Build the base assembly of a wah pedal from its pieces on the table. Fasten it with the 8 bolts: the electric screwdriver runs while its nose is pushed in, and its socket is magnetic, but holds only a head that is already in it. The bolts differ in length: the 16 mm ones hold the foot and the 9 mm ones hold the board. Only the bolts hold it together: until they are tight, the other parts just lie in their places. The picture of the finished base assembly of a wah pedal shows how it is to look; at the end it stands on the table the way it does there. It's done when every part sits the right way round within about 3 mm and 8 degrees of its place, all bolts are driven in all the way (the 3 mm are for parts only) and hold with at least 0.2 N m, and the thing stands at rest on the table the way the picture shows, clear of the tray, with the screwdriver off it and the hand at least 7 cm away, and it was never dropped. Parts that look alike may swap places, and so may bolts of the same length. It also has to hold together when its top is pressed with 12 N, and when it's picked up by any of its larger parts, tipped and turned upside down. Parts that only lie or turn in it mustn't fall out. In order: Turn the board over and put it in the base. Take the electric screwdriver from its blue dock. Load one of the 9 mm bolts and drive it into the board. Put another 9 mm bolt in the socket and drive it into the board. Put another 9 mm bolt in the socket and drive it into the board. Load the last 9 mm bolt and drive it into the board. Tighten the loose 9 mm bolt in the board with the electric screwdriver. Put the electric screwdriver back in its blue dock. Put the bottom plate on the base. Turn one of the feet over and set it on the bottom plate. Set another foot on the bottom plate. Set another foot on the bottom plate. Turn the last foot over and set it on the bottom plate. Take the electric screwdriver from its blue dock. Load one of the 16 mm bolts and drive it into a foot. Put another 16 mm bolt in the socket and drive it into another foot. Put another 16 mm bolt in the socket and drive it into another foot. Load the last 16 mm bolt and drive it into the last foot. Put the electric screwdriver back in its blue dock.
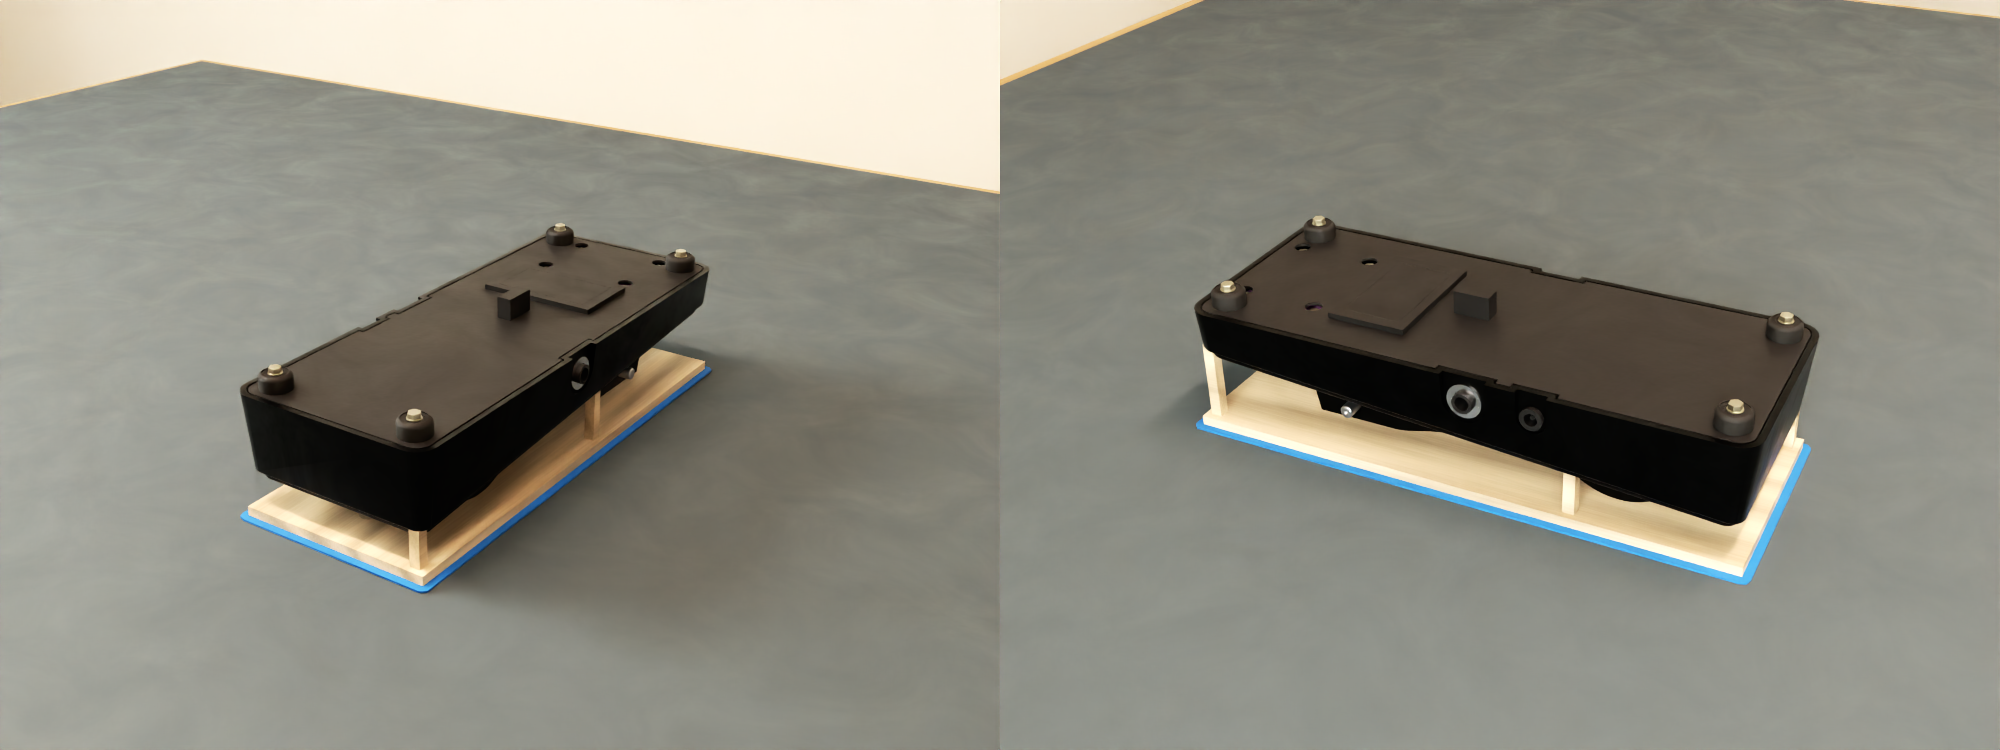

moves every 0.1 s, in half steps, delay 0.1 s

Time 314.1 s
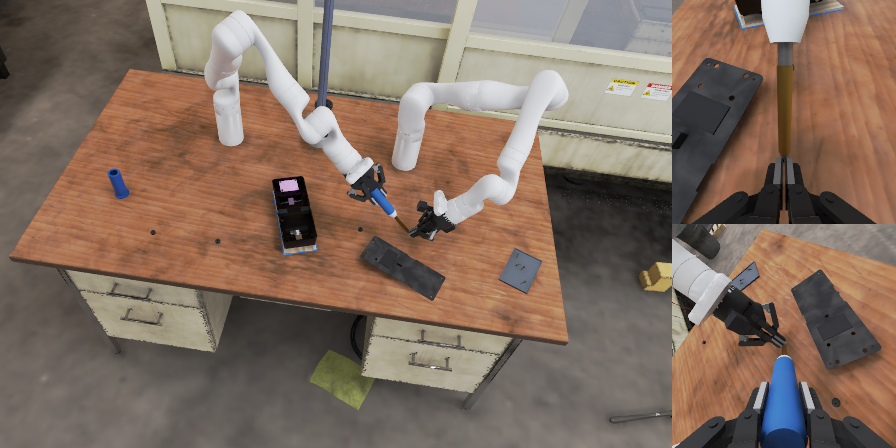C551 R551798518562578492433547443030e446693561 L584835514439579507511500599002e666724561

R500498498
R500500498
hold
R502502500
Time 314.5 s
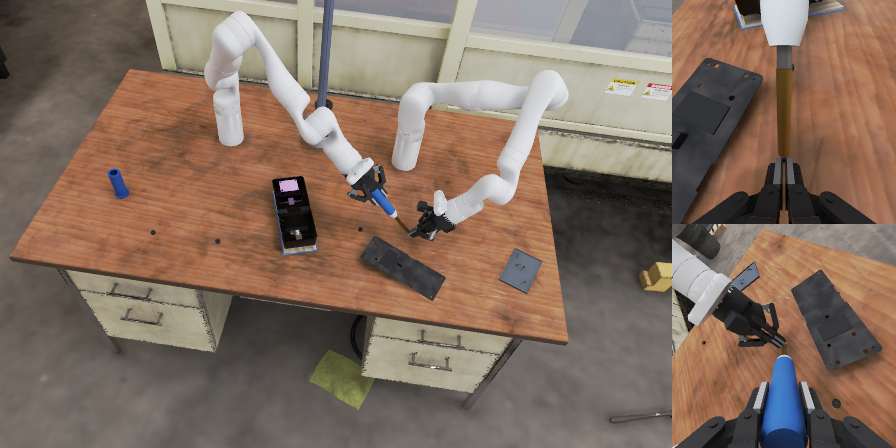C551 R552798518562578492433547443030e446694560 L584835514439579507511500599002e666724561

hold
R500498500 L500498500
hold
hold
hold
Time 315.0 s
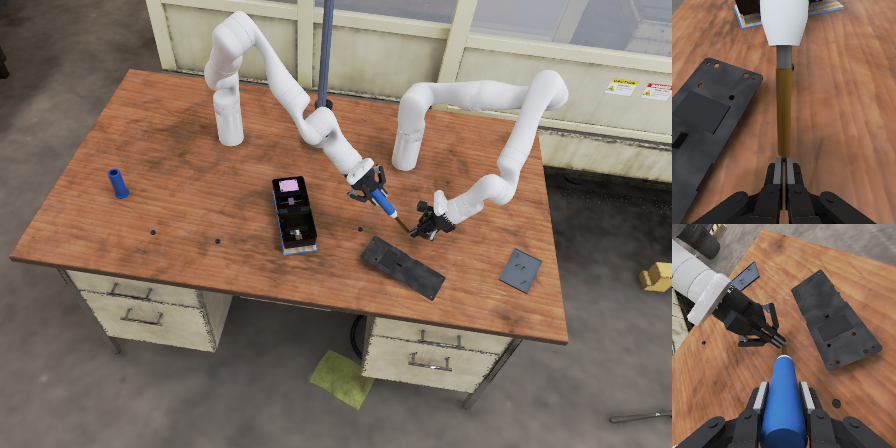C551 R552798518562578492433548443030e446694560 L584835514439579507511500599002e665723561

hold
hold
L500500500
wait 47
R500500502
R500502500
hold
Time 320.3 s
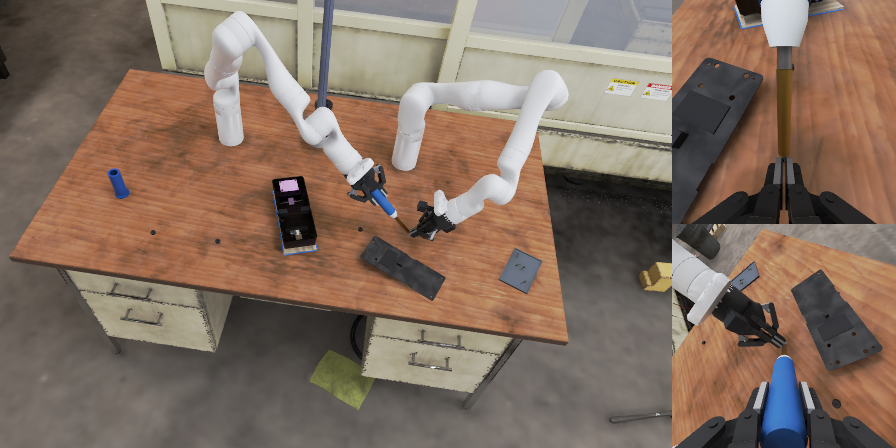C551 R552798518562578492433547443030e446694560 L585835514439579507511500599002e666724561

R502500498504506498500
R502500498512518497500
R502500498520526497500
R504498500522528498500
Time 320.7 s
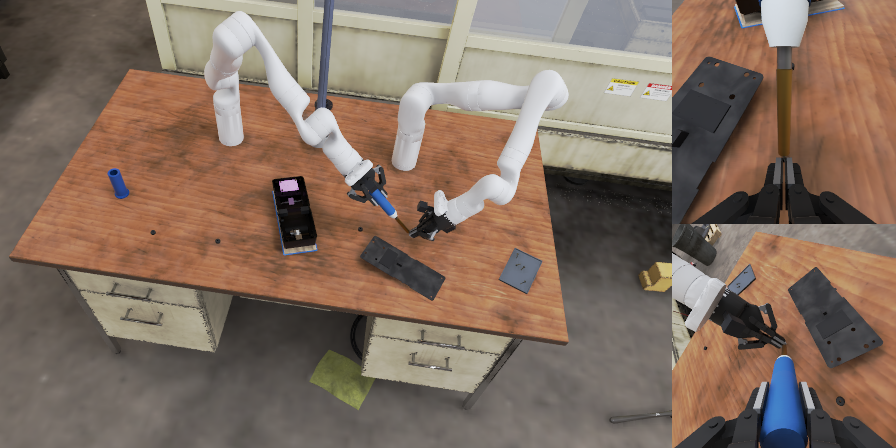C551 R552798518562578493428553455030e447694561 L585835514439579507511500599002e666724561

R504498502520530497500
R502500504520530495500
R500498502522528496500
R500500502522528496500
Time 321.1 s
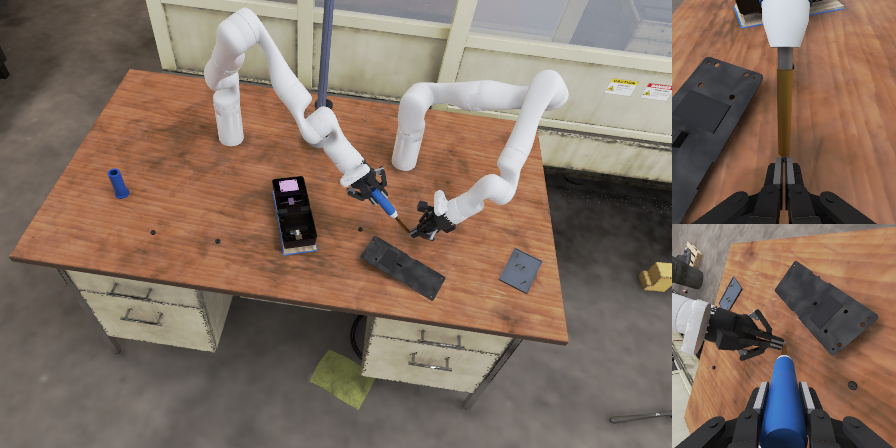C551 R552798518562578492422559477030e449692563 L585835514439579507511500599002e666723561

R500502504520528495500
R500500500520528497500
R498500496524528498500
R500500498522528498500
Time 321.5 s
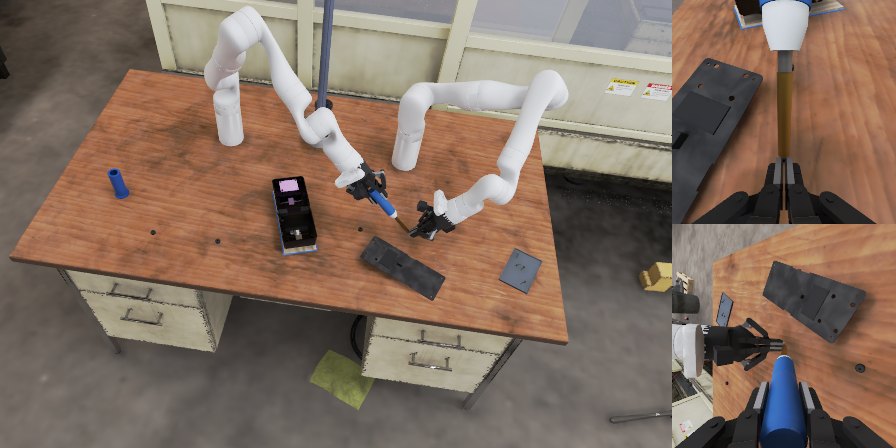C551 R552798518561578492422562506030e451692565 L584835514439579507512500599002e665723561

R500500498522530498500
R502498498522528498500
R502498498522528498500
R502500502520530497500
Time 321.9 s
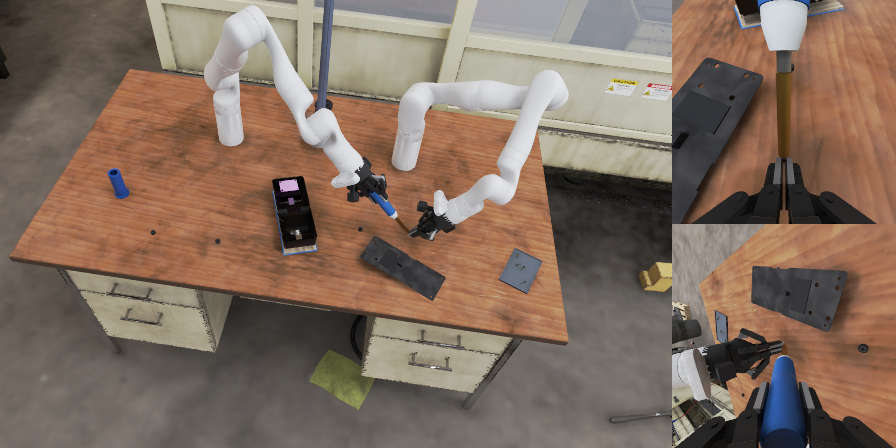C551 R552799518561579492427560532030e453692566 L584835514439579507511500599002e666724561

R502498502520530497500
R502500502520528497500
R500500500522528498500
R500502500522528498500
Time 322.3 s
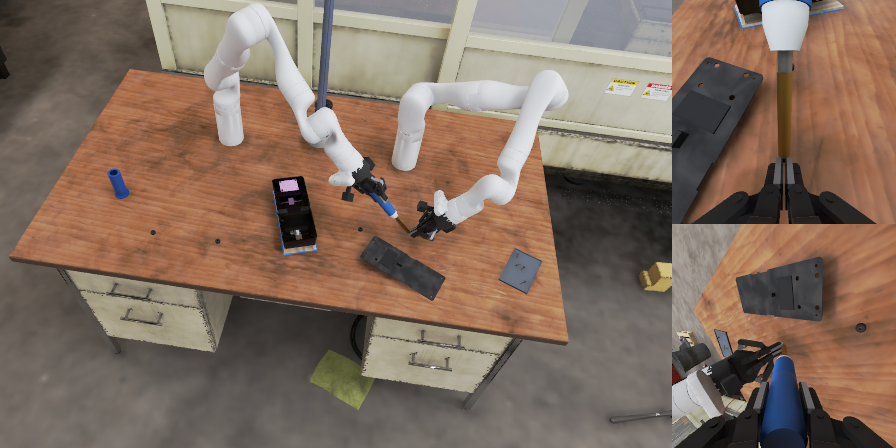C551 R552799518561579491438555556030e455691569 L584835514439579507511500599002e666724561

R498500500522528498500
R498500500516522497500
R500500500508512499500
hold
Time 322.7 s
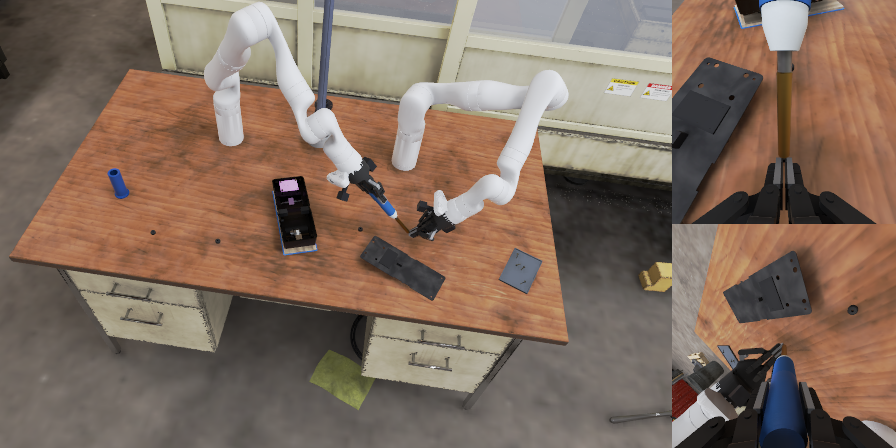C551 R552799518561579491448548571030e456691570 L584835514439579507511500599002e666724561

hold
hold
hold
hold
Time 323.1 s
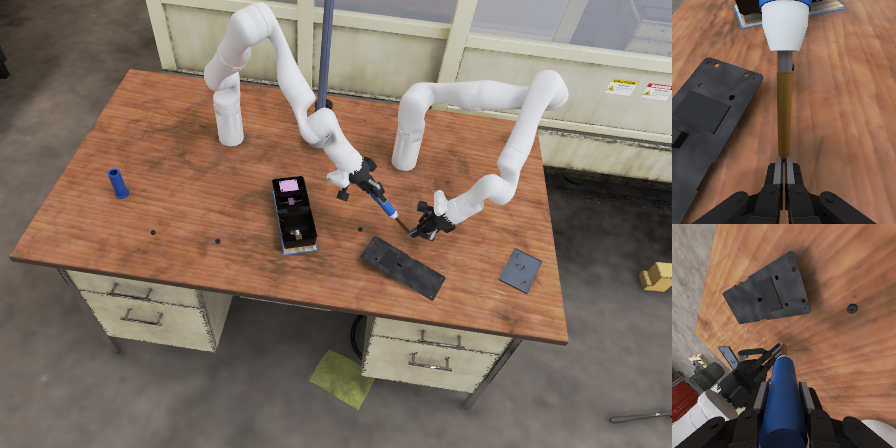C551 R552799518561579491448548571030e457691570 L584835514439579507511500599002e666724561

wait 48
L500500500500500500504
hold
hold
hold
hold
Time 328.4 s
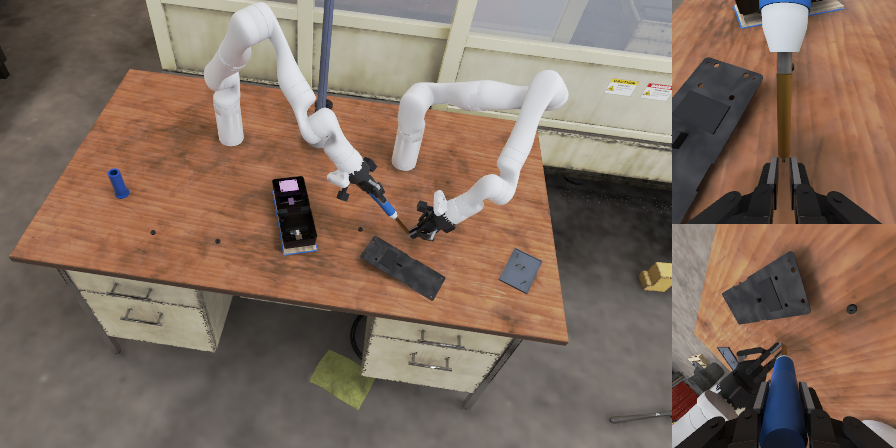C551 R552799518560579491448548571030e457691570 L584835514439579507511500599010e665723561

hold
hold
hold
hold
hold
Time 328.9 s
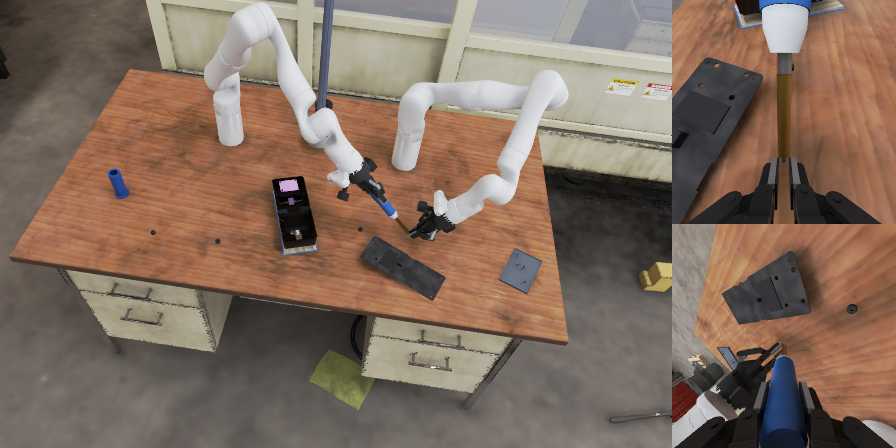C551 R552799518561579491448548571030e457691570 L584835514439579507511500599010e666724561

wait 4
R492488503 L504490496502498498500
R479476507502500502500 L511478493504494496504
R459460517504504506500 L509470483509486491500
R440456532507508513500 L500470474517474483506
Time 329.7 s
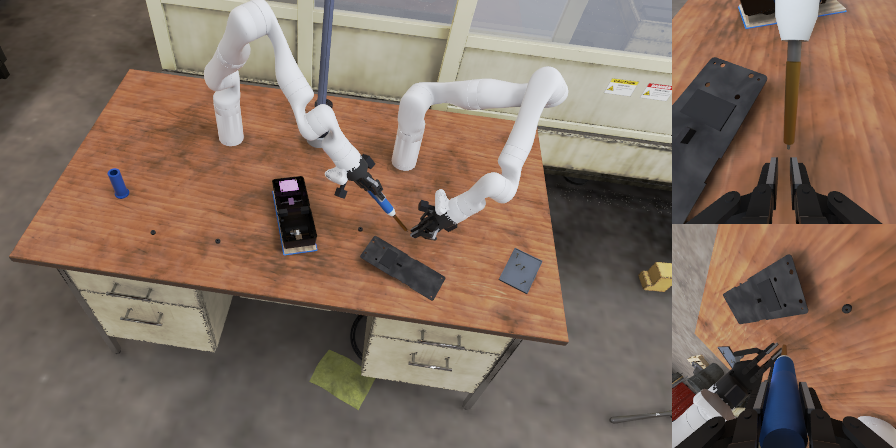C551 R549796519560580491448547571030e456689572 L586832513440580507508498600014e664721562

R428454549511512517500 L487470461524464476500e399410457
R422456553513516521500 L481474457526458472504e362396444
R420458554512518523500 L479476452524454470500e342402445
R420462554512518523500 L481478453522454470505e339420454
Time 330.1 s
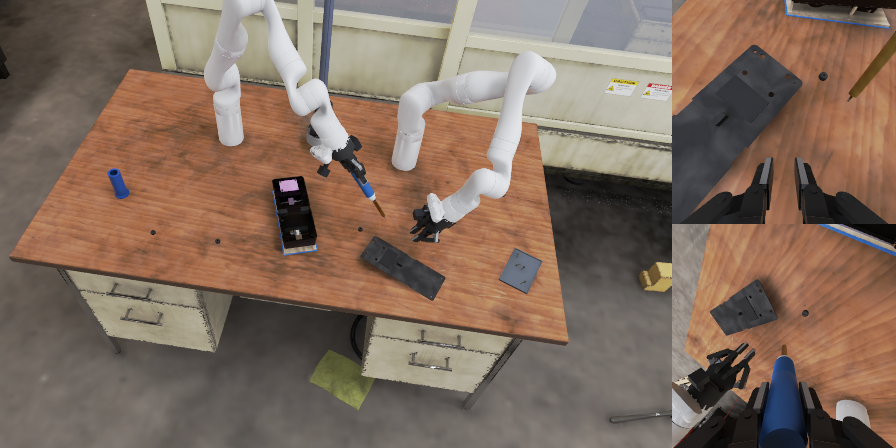C551 R532785530546588492451533581030e450678590 L583826504455589507475480595021e637700551

R422466555512516523500 L479478452518454471500e344438463
R426470553512516523500 L479478452514454473500e352452471
R426472551510518525500 L479478454512456473504e357466478
R424472551510518525500 L479478456512454473500e359478480
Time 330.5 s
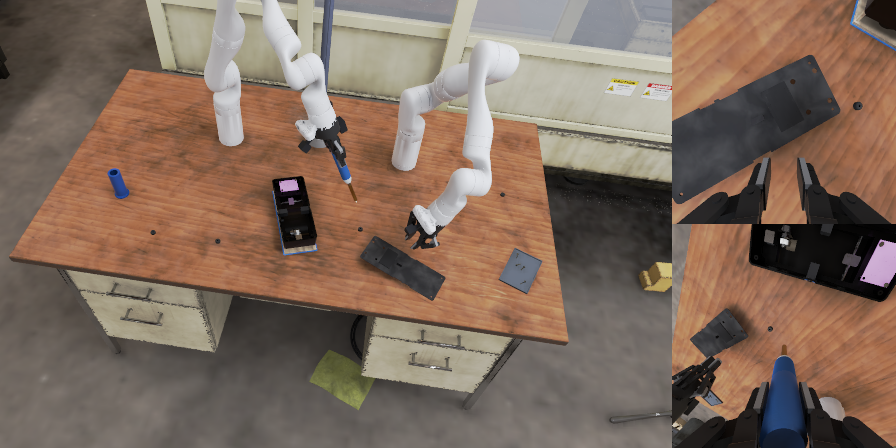C551 R516779541530595494457519589030e445673601 L579822494471596506441478578030e607690545

R418472550510520527500 L479482458510456473504e371490483
R415472544508520527500 L483492461508460474500
R415478534508520527500 L486506469506466478500
R420492518506520525500 L489526479503476484500
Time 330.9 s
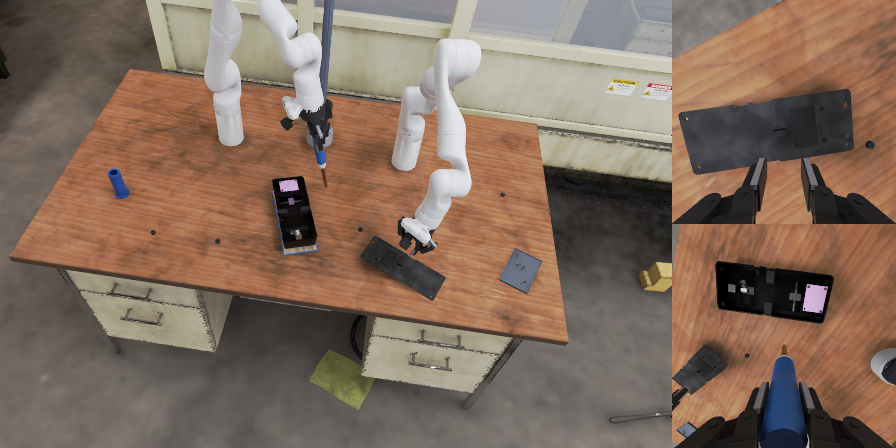C551 R501774549514599496467508594030e441671607 L575819487485599505420485558034e589688542

R431510507504516522500 L493534489503486490500
R448526502505512516500 L498532496
R468532502503508510500 L500520498500498498500
R484528499502504506500 L502512502
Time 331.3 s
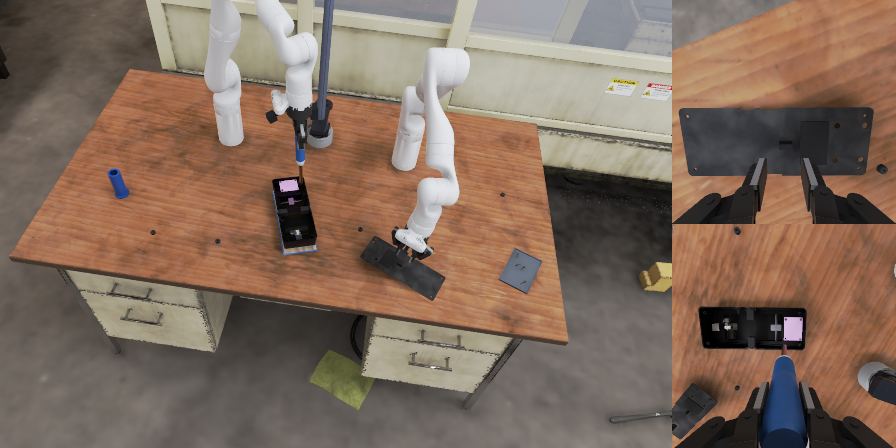C551 R487777551500600499477501597030e440671608 L574825484490599506414489549034e582692537

R496518500
hold
hold
hold
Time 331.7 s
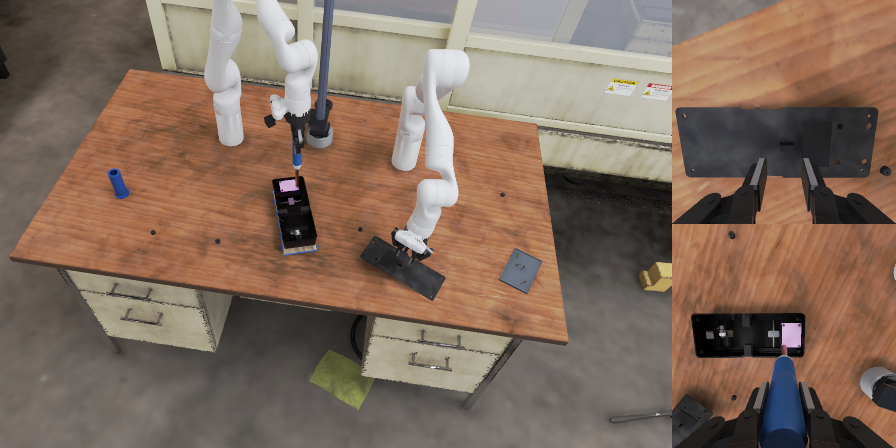C551 R487780551499600499478500597030e441671608 L574826485490599506414489549034e582693537

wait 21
R500500500
R500502500498500500500
R500504500
R500502500
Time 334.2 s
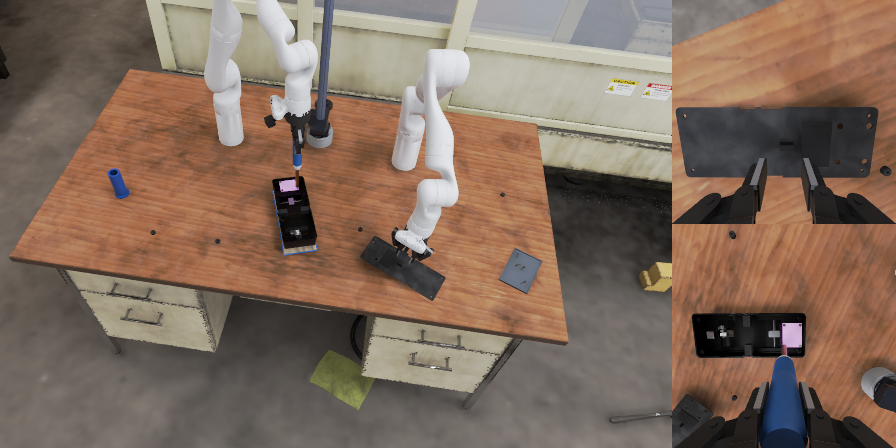C551 R487780551499600498478501597030e441671608 L574826485490599506414489549034e582692537

R500502498
R500502496
R500502498
R498504502
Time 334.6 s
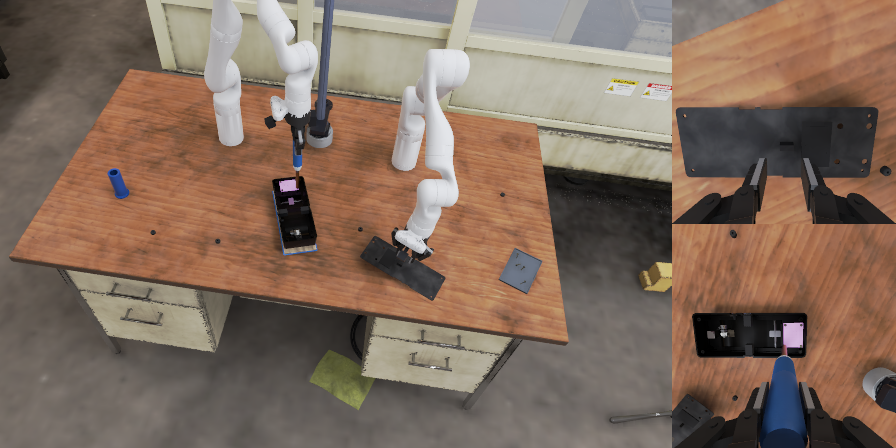C551 R487781551499600499477501597030e442671607 L574826485490599506414489549034e582692537

R496504506
R496502506
R500502502
R502502500
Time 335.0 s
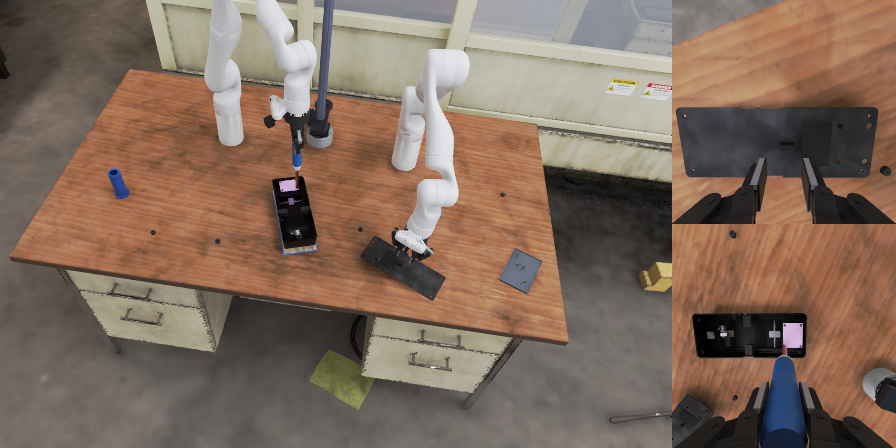C551 R486781551499600498478501597030e441671608 L574826485490599506414489549034e582692537

R504498498
hold
hold
R498500498
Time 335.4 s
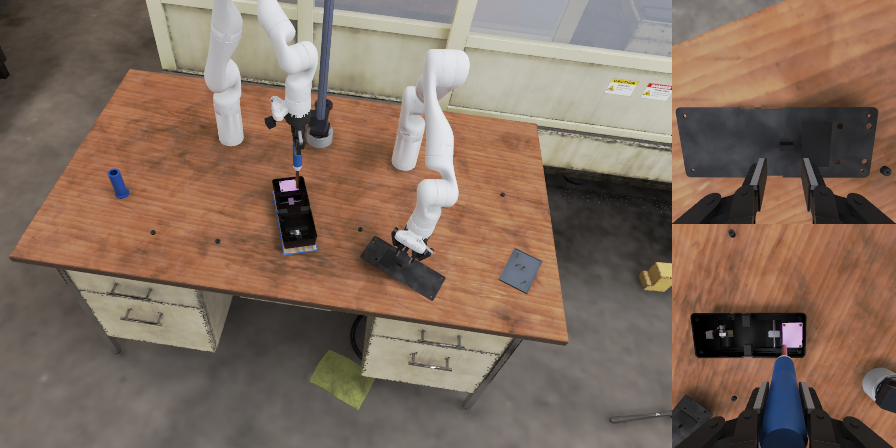C551 R487781551499600499478501597030e441671608 L574826485490599506414489549034e582692537

R496500498
R496500496
R500500498
R502500502
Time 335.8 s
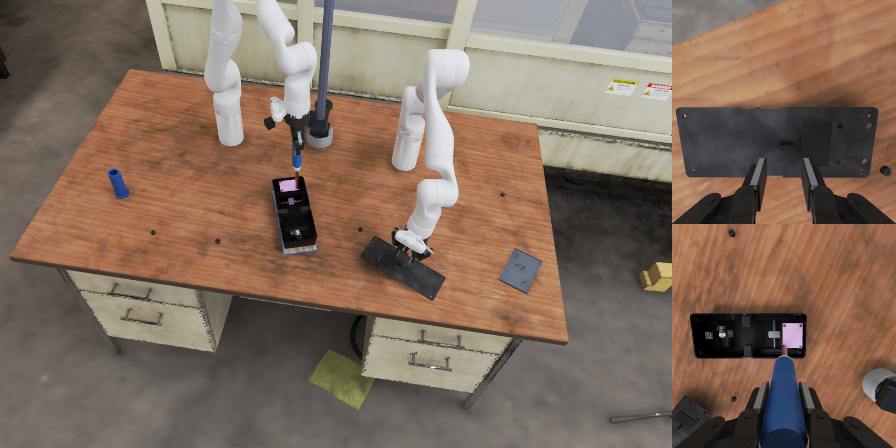C551 R487782551499600499477501597030e441671607 L574826485490599506414489549034e582692537

hold
R500500504
hold
R500500500
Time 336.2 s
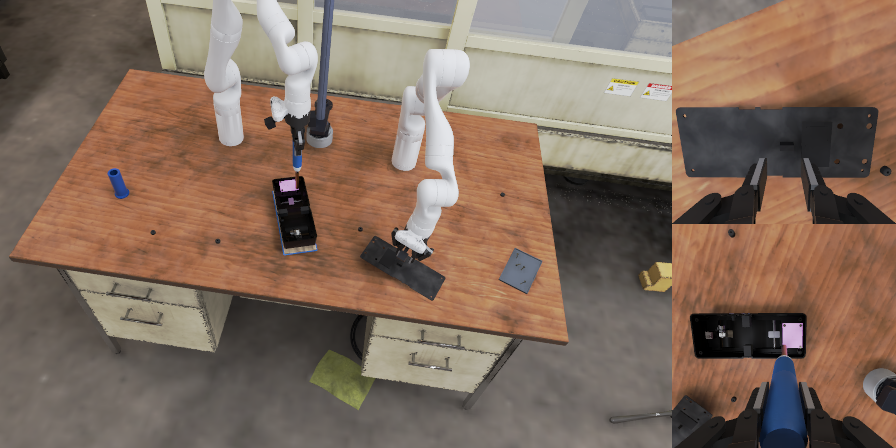C551 R487782551499600498478501597030e441671608 L574826485490599506414489549034e582692537

R500500498
hold
hold
hold
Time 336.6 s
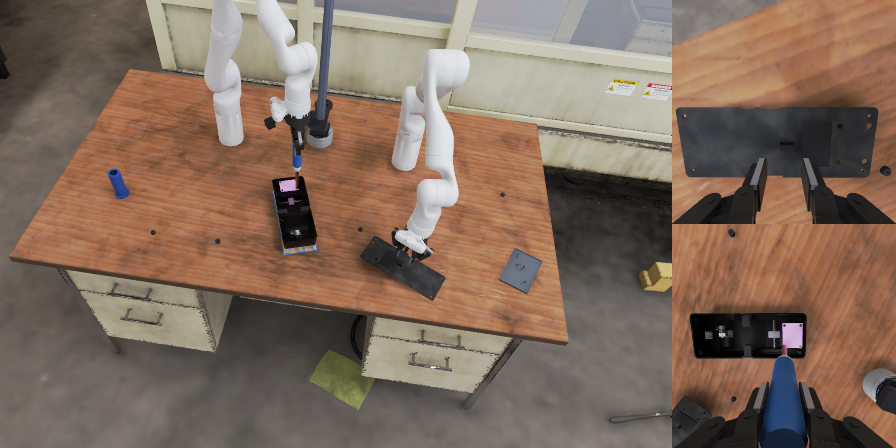C551 R487782551499600499477501597030e442671607 L574826485490599506414489549034e582692537

Re483500485
hold
hold
hold
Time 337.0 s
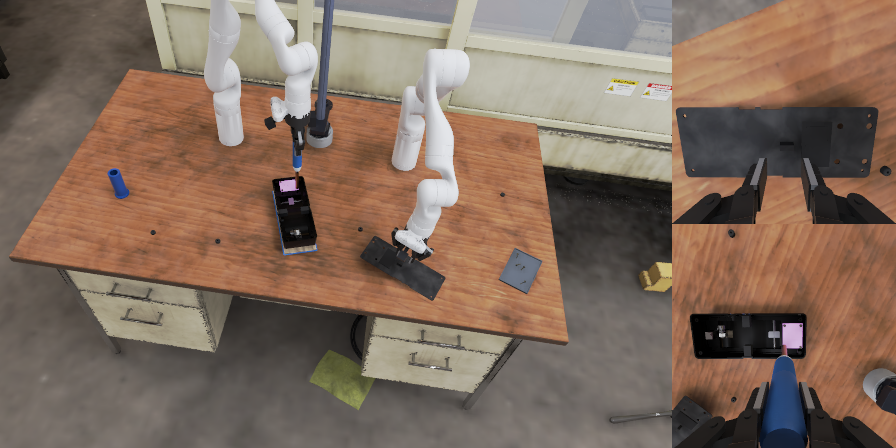C551 R487782551499600499478501597030e439671605 L574826485490599506414489549034e582692537

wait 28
R502500500
R504500502
hold
R504500504
hold
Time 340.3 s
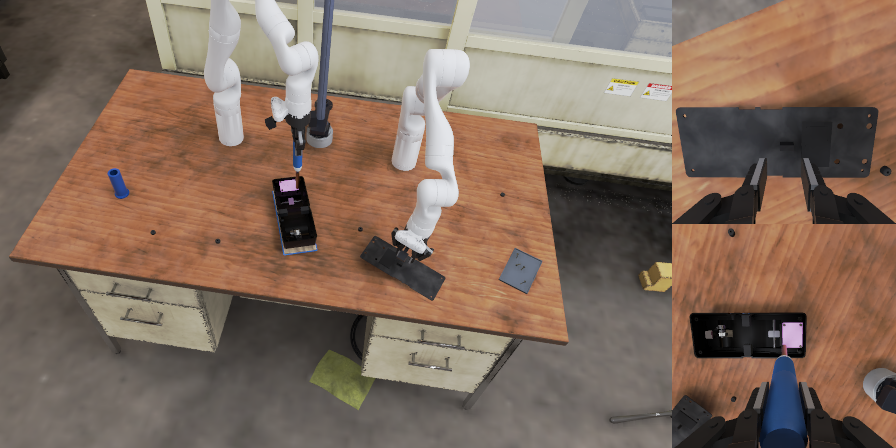C551 R487782551499600498478501597030e440671606 L574826485490599506414489549034e582692537

R502498500
R498498498
R498498496
hold
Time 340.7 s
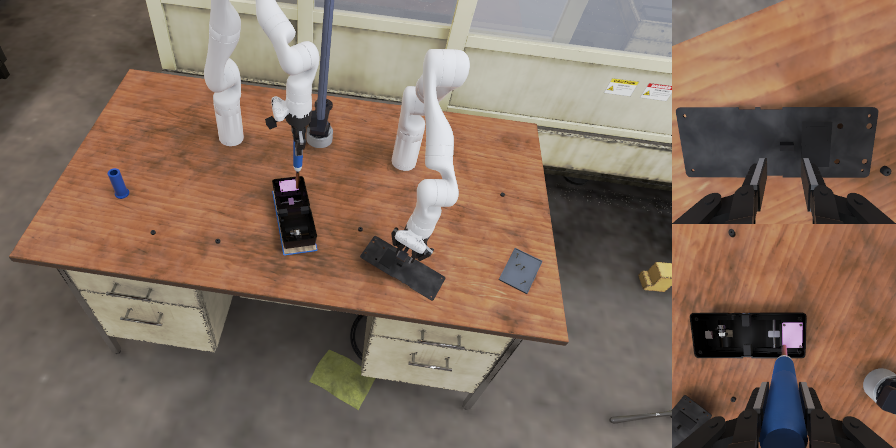C551 R487782551499600498477501597030e440671606 L574826485490599506414489549034e582692537

R500500500
R500500502
R500502504
R500500504
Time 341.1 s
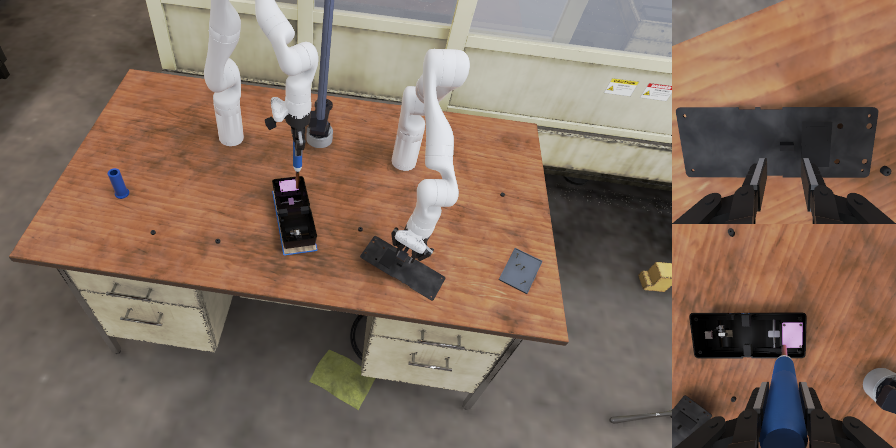C551 R487782551499600498478501597030e439671606 L574826485490599506414489549034e582692537

R500500500
R502500498
R504500498
hold
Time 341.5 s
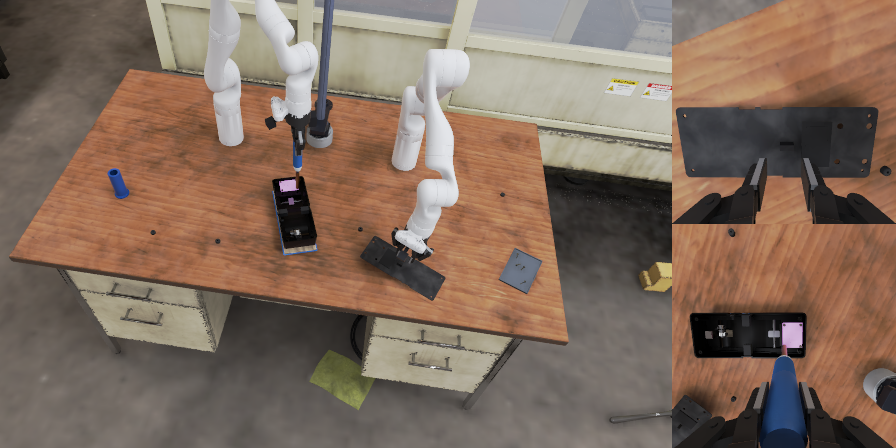C551 R487782551498600498478501597030e440671605 L574826485490599506414489549034e582692537

R500500500
hold
R498500500
hold
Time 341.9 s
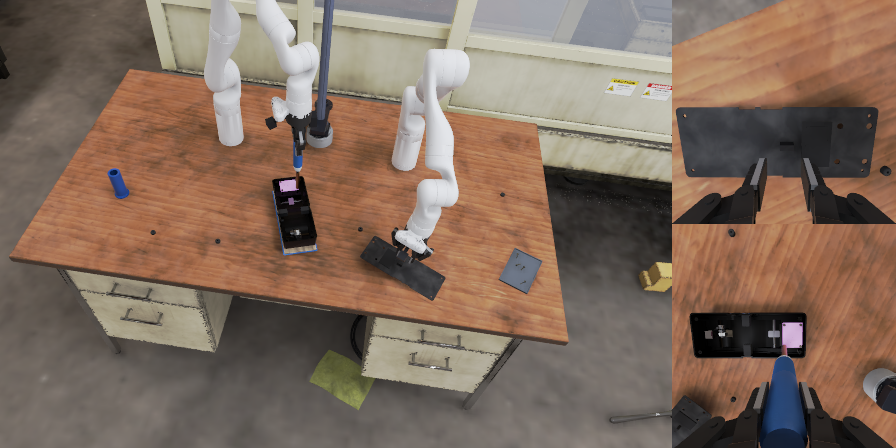C551 R487782551498600498477501597030e440671605 L574826485490599506414489549034e582692537

hold
hold
Re492500493
hold
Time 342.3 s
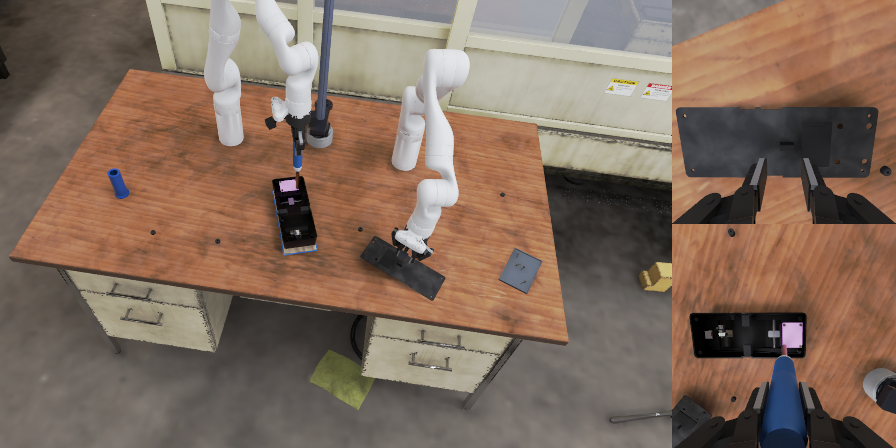C551 R487782551499600498477501597030e440671606 L574826485490599506414489549034e582692537

hold
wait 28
R500502500
R500506500
hold
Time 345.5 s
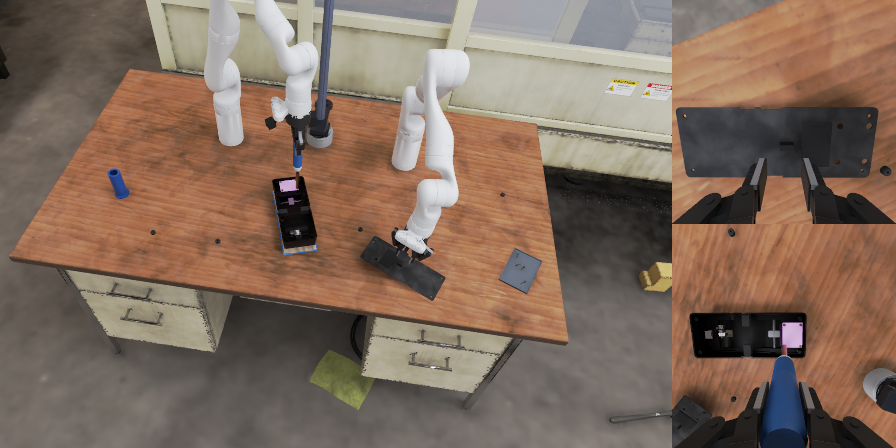C551 R487782551499600498477501597030e439671605 L574826485490599506414489549034e582692537

R500508500
hold
R500508500
hold
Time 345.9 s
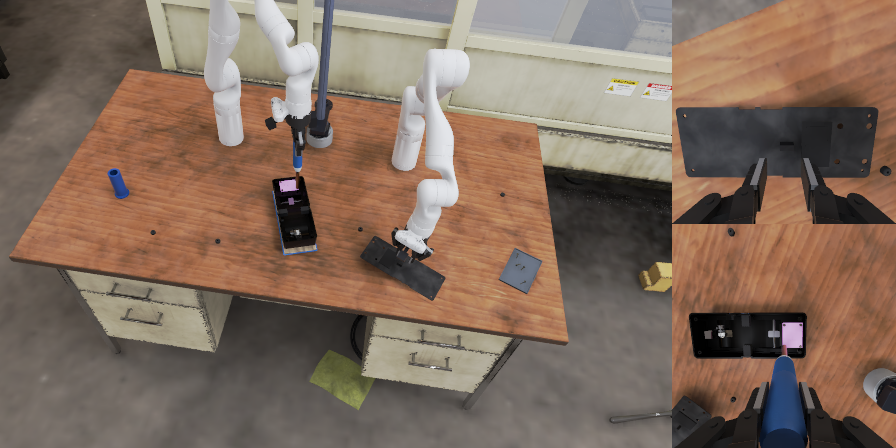C551 R487782551499600499477501597030e439671605 L574826485490599506414489549034e582692537

hold
R500508500
hold
hold
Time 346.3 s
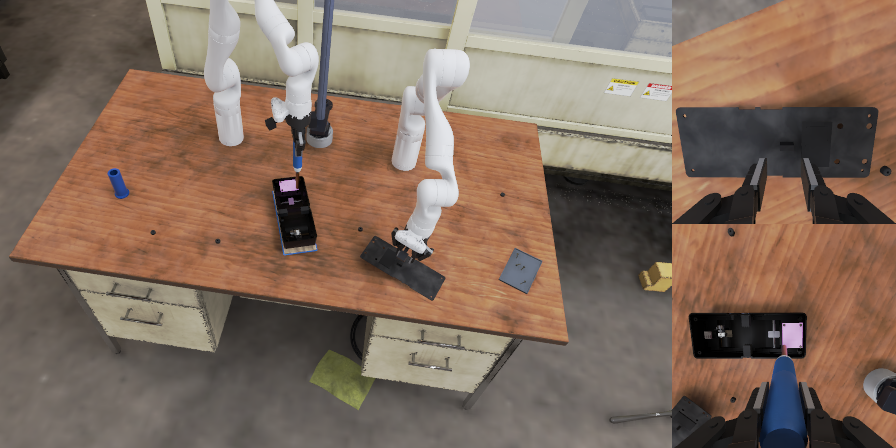C551 R487783551499600499477501597030e439671604 L574826485490599506414489549034e582692537

R500508502
hold
hold
hold
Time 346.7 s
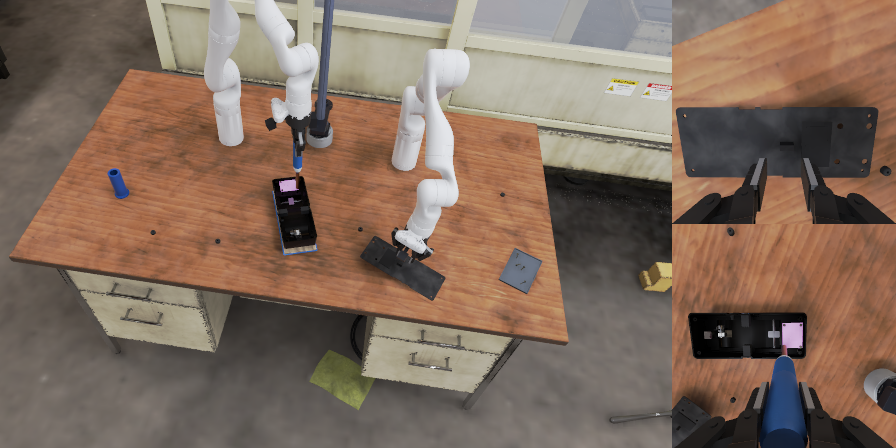C551 R487783551499600498478501597030e439671605 L574826485490599506414489549034e582692537

R500508500
hold
hold
hold
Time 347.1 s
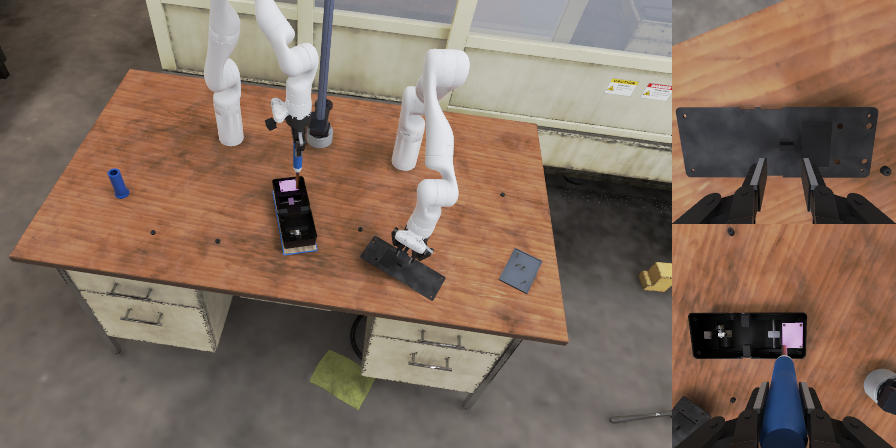C551 R487783551499600499477501597030e439671604 L574826485490599506414489549034e582692537

R500508500
hold
hold
hold
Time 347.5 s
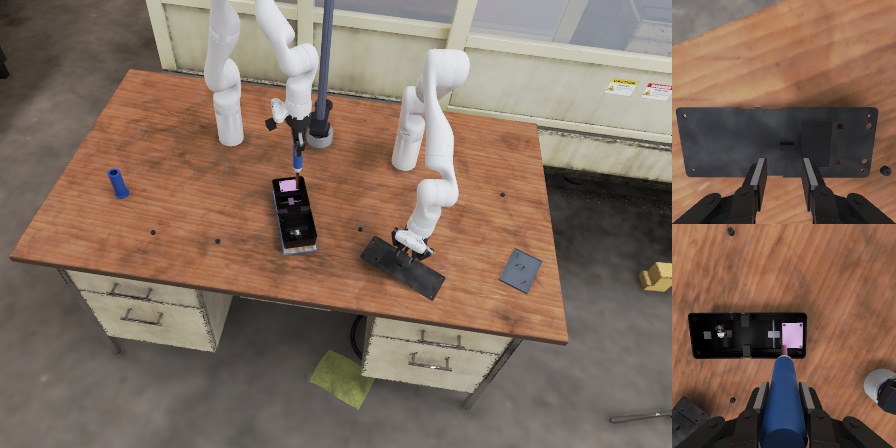C551 R487783551499600499477501597030e439671604 L574826485490599506414489549034e582692537

R500508500
hold
hold
R500508502
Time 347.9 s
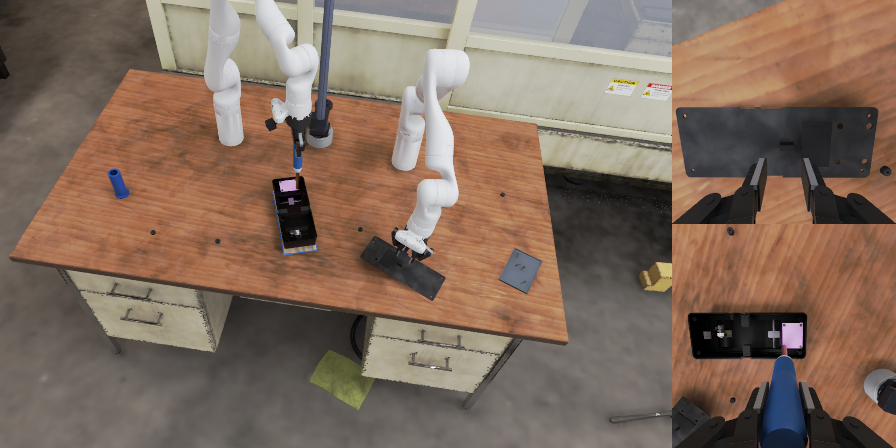C551 R487783551499600499477501597030e439671604 L574826485490599506414489549034e582692537

hold
hold
R500508500
hold
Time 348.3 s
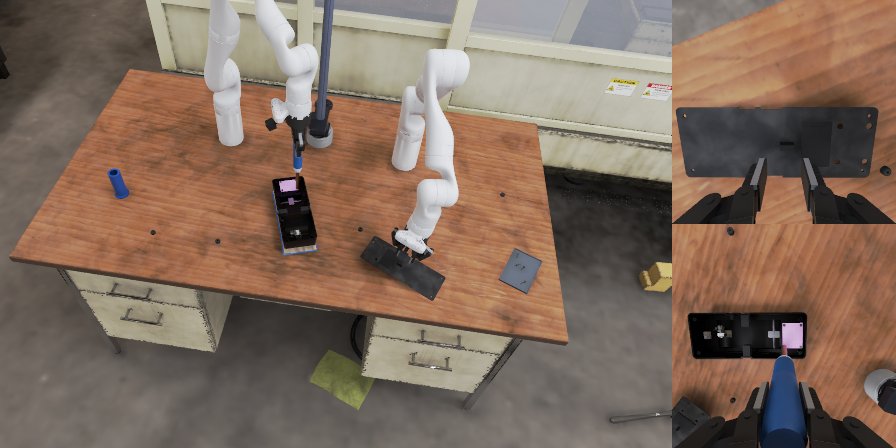C551 R487783551499600498477501597030e439671604 L574826485490599506414489549034e582692537

hold
hold
hold
R500508500
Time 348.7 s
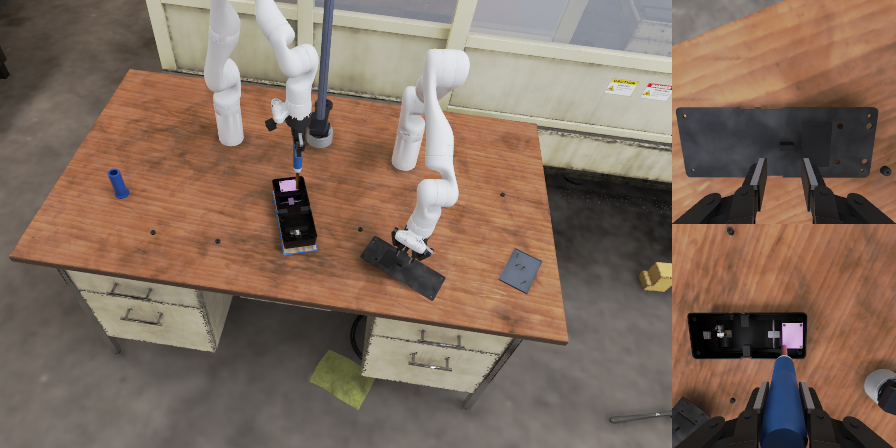C551 R487784551499600499477501597030e439671604 L574826485490599506414489549034e582692537

hold
hold
hold
R500508500
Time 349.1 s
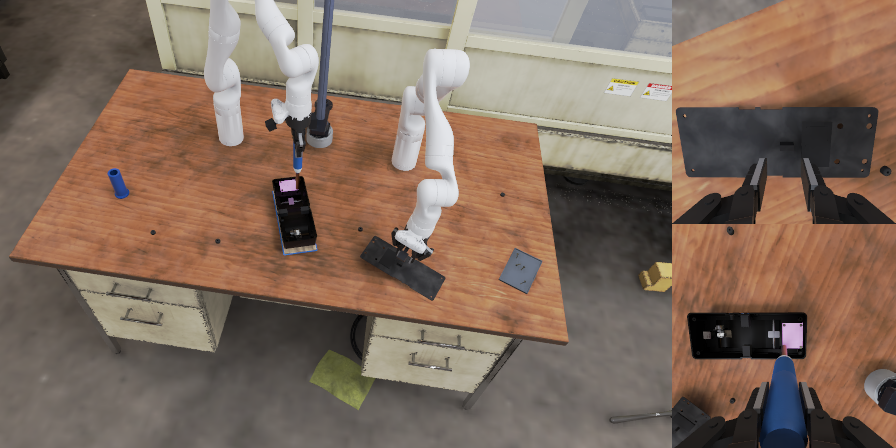C551 R487784551499600499477501597030e439671604 L574826485490599506414489549034e582692537

hold
hold
R500508502
hold
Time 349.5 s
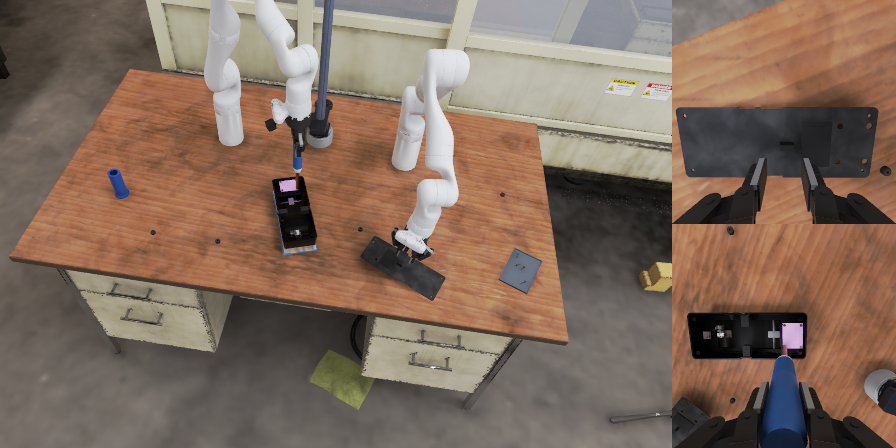C551 R487784551499600499477501597030e439671604 L574826485490599506414489549034e582692537

hold
Re495500490
hold
R500508500
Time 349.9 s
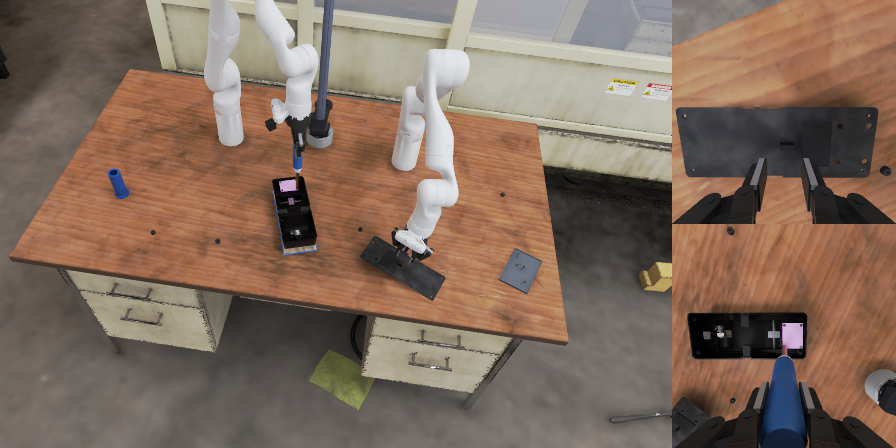C551 R487784551498600498477501597030e438671603 L574826485490599506414489549034e582692537

hold
hold
hold
hold
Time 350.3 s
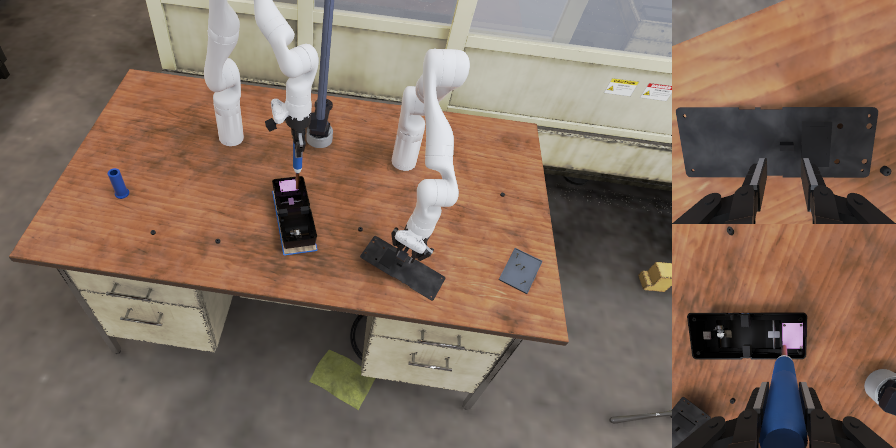C551 R487784551499600498478501597030e438671603 L574826485490599506414489549034e582692537

hold
hold
hold
hold
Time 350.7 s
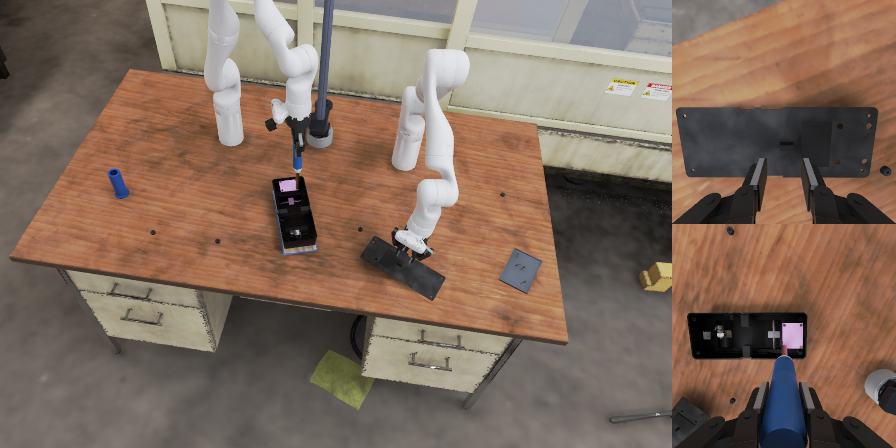C551 R487784551499600498478501597030e438671603 L574826485490599506414489549034e582692537

hold
hold
hold
hold
